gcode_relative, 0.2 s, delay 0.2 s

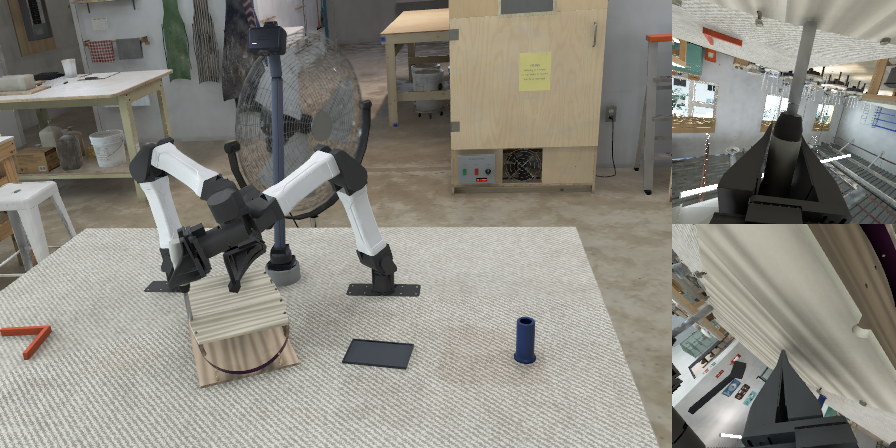R 273 -41 128, 66 31 -68, -74 16 -65, 0. L 447 -111 219, 45 -85 -27, 88 47 0, 29. Camera 1657 535 852, -91 -20 -37, -18 98 -8

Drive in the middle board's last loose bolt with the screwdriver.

T1 G91 G1 X0.1 Y0.0 Z-0.3
T2 G91 G1 X-0.6 Y0.5 Z3.4 A-0.3 B-0.2 C-0.2 S19.4
